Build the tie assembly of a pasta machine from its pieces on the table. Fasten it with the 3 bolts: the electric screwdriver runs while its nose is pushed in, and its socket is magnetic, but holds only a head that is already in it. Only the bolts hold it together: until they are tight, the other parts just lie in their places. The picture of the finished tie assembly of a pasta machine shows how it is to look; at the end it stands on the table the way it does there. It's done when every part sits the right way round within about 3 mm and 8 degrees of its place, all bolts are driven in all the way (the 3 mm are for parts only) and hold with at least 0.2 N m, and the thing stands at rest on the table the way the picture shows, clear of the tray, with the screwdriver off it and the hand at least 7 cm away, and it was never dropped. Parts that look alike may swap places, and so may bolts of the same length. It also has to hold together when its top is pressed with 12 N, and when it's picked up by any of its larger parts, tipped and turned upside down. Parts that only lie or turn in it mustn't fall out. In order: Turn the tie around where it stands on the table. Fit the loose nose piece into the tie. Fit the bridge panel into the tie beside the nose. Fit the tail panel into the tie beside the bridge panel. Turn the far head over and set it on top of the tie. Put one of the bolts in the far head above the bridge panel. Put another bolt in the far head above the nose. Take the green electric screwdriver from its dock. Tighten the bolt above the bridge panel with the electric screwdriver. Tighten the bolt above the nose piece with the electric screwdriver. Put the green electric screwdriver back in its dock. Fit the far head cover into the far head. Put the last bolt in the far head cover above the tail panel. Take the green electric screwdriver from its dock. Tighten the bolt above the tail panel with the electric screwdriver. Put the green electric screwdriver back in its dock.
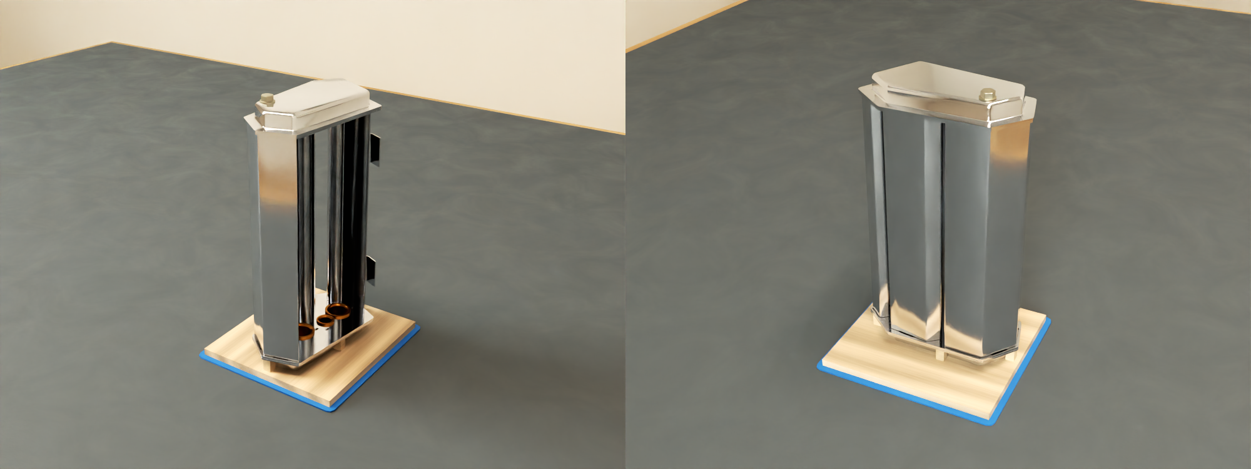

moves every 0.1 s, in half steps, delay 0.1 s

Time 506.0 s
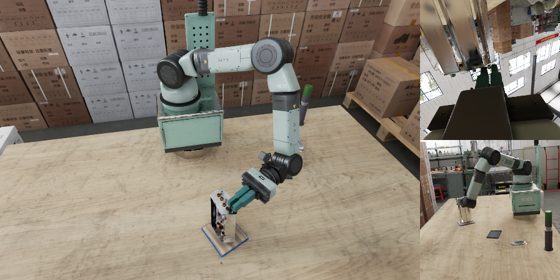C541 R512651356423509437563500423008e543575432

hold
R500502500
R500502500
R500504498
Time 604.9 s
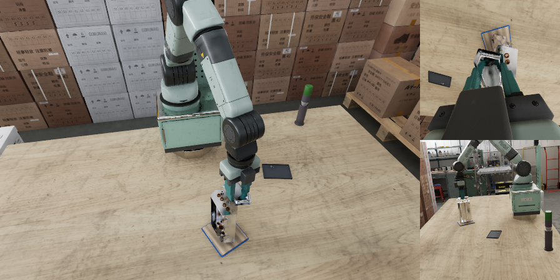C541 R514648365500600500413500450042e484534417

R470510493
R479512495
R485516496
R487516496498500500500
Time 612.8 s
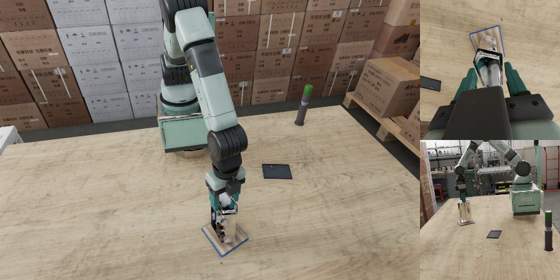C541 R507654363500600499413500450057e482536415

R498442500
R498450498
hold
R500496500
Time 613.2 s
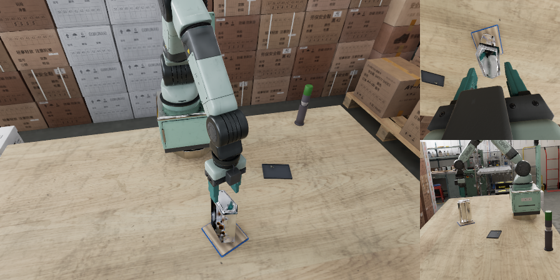C541 R507644363500600499413500451057e481532419

hold
hold
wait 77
R502502502500500500460
R514504514500496500460
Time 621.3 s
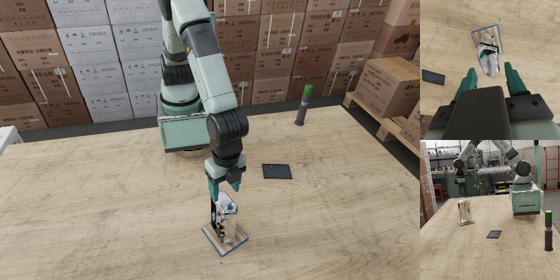C541 R507644363500600500413500450057e481532419

R530506532500490500460
R549508549500486500500
R561510561500482500471
R566510568500480500500
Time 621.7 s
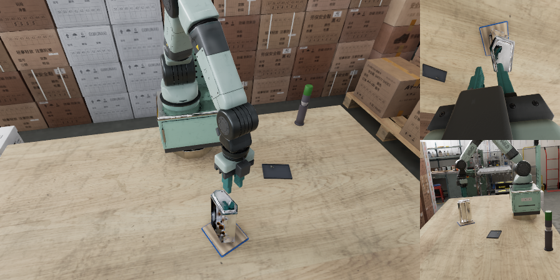C541 R517646373500600500418500442016e485531423

R566508570500478500500
R567506572500478500500
R566502576502478500500
R564500579502478500500
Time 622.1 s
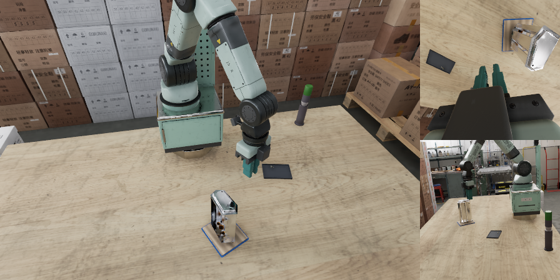C541 R529647386500600499428499431014e490529427

R561500575500480500500
R559500575500480500500
R558500578500478500500
R558504581502478500500
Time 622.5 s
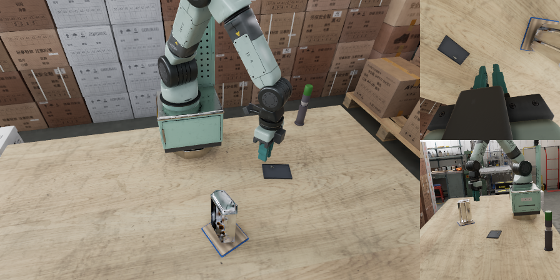C541 R544647405500600499441499419014e498527435

R556512580502478500500
R548534571500478500500
R540558558500478500500
R533576549500478500500
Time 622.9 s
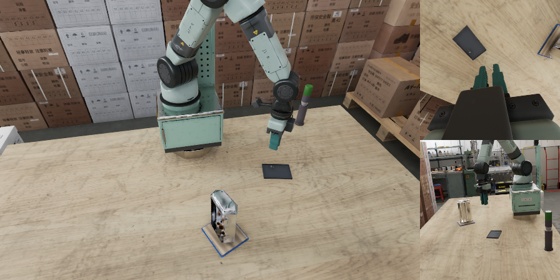C541 R555654421499600500456499410014e508531437

R528582544500478500500
R523584543502480498500
R521586543502480498500
R521580541500480500500
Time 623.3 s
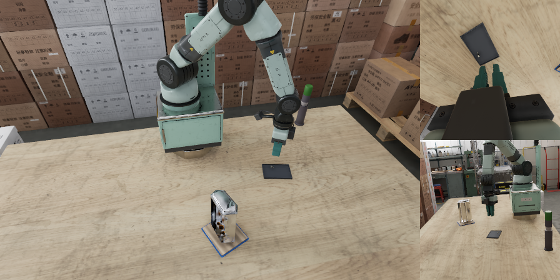C541 R560673430500600500471500404014e522542436

R520574537498480500500
R517560532500484500500
R514542520500490498500
R508522511
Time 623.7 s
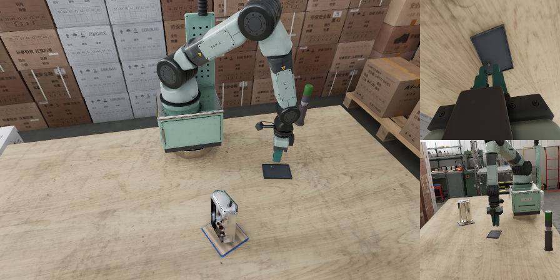C541 R564686437500600500482500402014e534551439

R503506504500498500500
hold
R500500500
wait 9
R498502500
R486512502500502500500
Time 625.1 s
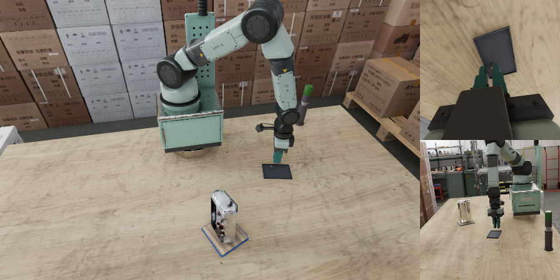C541 R564687438500600500483500401014e534552439

R472522505
R470528505500502500500
R478528502
R486530500
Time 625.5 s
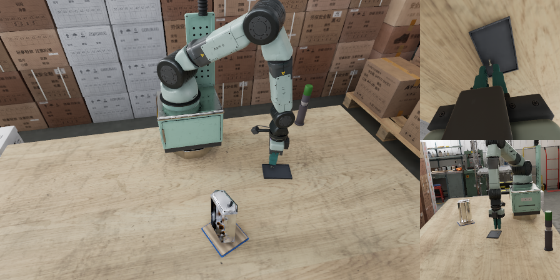C541 R559692438500600500482500402014e537555440

R496526499
R500518500
hold
hold
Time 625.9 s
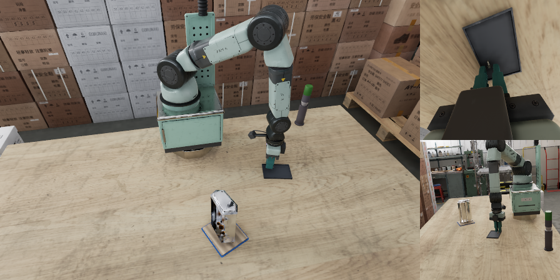C541 R558696438500600500482500402014e539558441

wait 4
R498500500
hold
hold
hold
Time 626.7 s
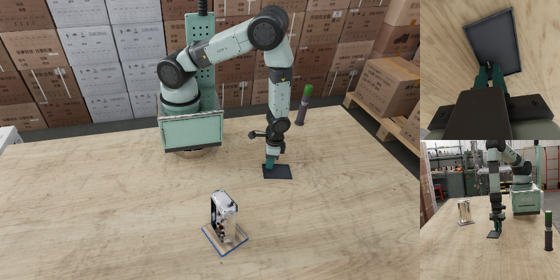C541 R558696438500600500482500402014e539558441

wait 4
R498500500
R498502500
hold
R500504502
hold
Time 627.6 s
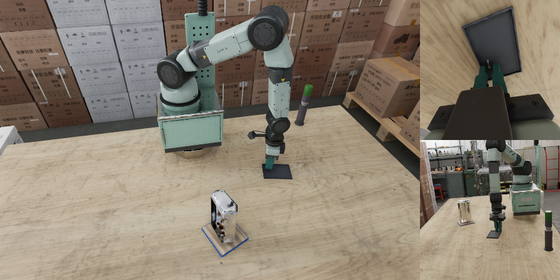C541 R558697439500600500482500402014e540559441

R500502500
hold
R500502500
hold
R500502500
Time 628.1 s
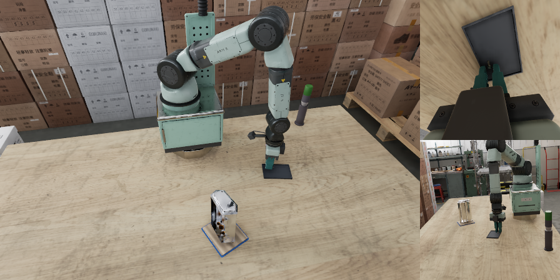C541 R558697439500600500482500402014e540559441

R500502500
R500500500
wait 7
R500500500500500500486
hold
hold
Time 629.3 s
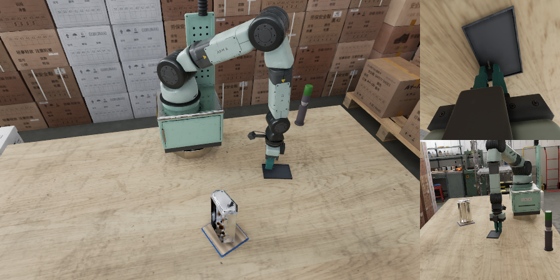C541 R558697439500600500482500402009e540559441

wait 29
R500500498
R499498496
R501496494
R500496488
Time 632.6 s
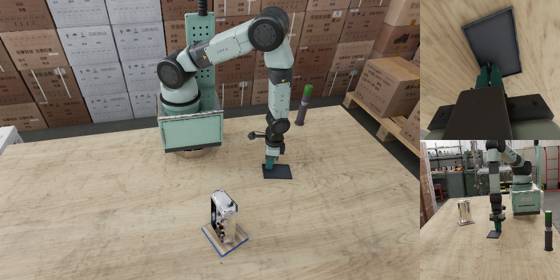C541 R558697438500600500482500402008e539559440

R502500486
R500502490
R499504496
hold
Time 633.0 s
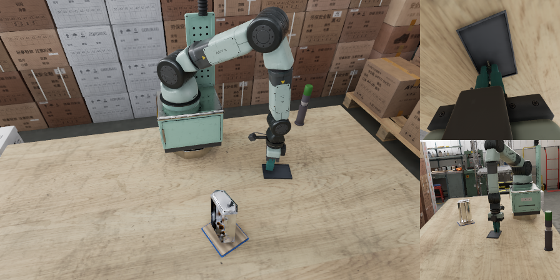C541 R558697436500600500482500402008e539559438

R502500500500500500508
hold
R500500500500502500515
R500500500500502500505
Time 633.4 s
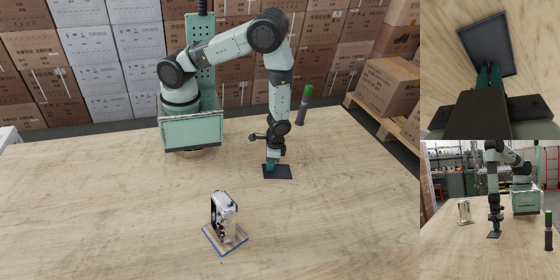C541 R558697436500600500481500402015e539559438

R500500500500500500500
hold
hold
hold
